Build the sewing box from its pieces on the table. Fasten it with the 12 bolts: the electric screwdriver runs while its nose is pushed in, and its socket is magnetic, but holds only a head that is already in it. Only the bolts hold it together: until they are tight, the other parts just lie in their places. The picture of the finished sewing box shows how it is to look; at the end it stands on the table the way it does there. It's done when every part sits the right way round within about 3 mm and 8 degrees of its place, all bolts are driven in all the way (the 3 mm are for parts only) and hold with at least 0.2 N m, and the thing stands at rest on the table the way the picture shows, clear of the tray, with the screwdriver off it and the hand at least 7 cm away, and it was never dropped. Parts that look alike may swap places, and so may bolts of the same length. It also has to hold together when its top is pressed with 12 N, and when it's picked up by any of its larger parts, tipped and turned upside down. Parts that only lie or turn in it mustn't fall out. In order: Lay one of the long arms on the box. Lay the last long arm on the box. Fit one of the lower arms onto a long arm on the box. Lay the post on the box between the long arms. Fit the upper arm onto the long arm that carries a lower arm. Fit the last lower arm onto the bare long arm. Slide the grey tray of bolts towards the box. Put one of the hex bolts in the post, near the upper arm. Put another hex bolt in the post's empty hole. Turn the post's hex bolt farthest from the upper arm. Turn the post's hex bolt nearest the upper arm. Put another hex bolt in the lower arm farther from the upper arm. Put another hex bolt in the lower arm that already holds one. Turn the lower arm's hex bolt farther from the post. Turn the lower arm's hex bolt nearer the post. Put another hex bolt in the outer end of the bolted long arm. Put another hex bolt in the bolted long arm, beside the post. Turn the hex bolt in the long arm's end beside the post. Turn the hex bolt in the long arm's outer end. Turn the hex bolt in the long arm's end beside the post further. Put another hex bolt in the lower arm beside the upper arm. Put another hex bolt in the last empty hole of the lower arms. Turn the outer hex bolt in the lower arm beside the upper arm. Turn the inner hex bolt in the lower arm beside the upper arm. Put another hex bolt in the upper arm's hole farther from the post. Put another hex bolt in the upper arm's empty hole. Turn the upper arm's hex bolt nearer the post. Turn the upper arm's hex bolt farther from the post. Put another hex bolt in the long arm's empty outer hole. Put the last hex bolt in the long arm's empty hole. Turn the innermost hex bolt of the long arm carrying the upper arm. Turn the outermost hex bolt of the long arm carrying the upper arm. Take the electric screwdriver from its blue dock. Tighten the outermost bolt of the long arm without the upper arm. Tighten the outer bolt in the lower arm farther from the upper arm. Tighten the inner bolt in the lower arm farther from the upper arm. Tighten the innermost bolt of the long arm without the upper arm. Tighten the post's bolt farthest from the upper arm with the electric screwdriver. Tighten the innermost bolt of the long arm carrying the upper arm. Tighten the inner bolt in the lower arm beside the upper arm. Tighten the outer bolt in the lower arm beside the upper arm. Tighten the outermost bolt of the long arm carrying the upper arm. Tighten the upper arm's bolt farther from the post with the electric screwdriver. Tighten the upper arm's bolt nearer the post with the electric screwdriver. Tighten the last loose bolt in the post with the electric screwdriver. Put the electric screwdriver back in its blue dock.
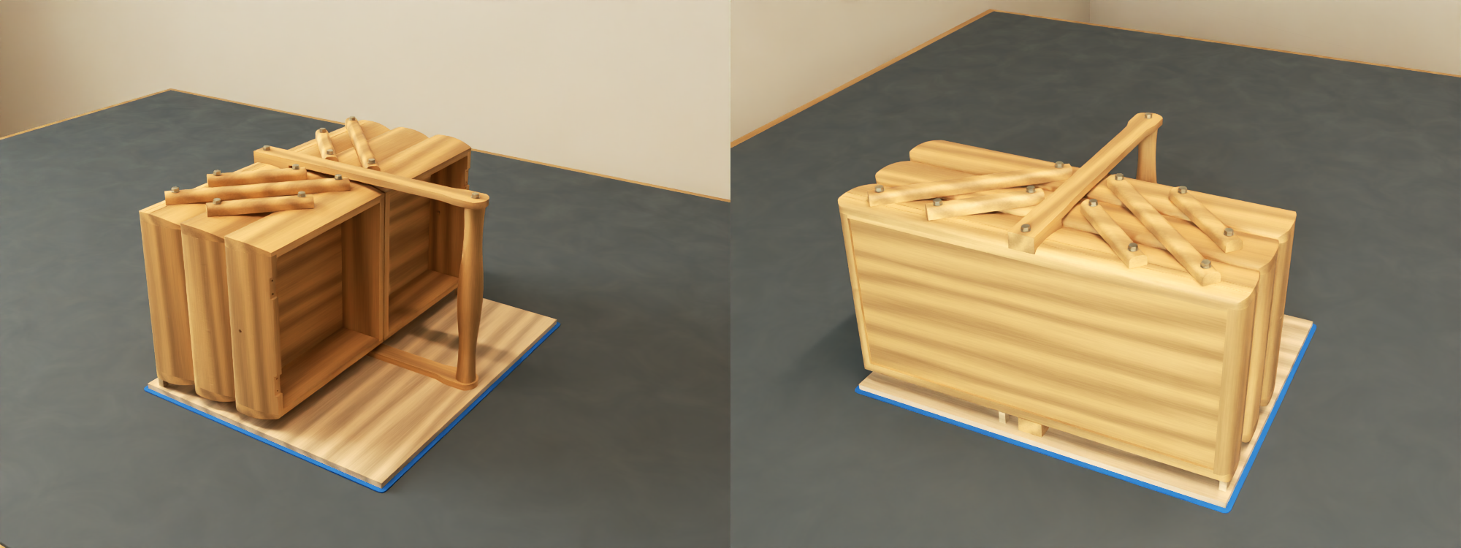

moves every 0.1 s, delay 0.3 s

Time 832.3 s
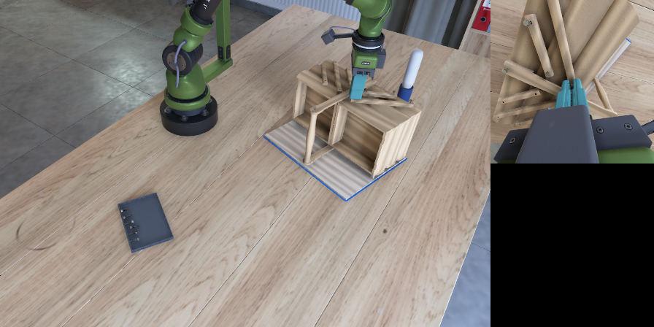C544 R568647465500600500484500401006e496571489

hold
hold
hold
hold
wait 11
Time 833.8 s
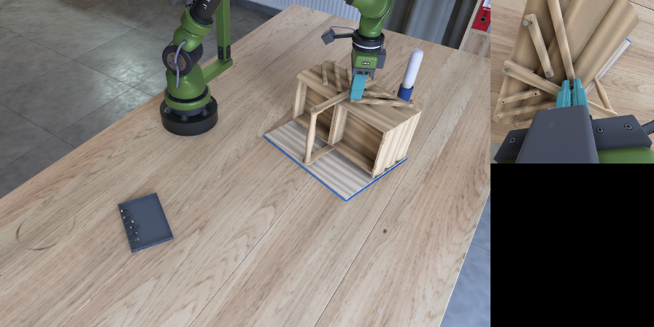C544 R568647465500600500484500401006e496571489

hold
hold
R500499501
hold
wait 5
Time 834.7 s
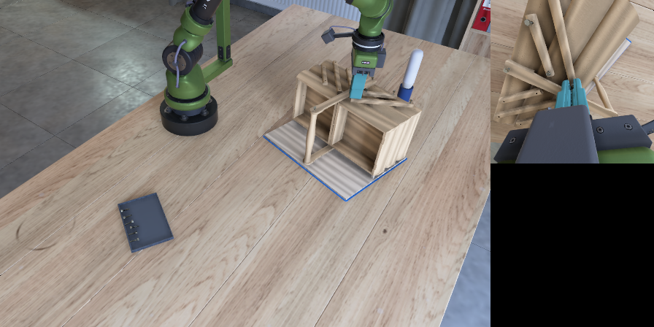C544 R568647466500600500484500401006e496571489

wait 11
R500501500
hold
R500501500
hold
R500501500
hold
hold
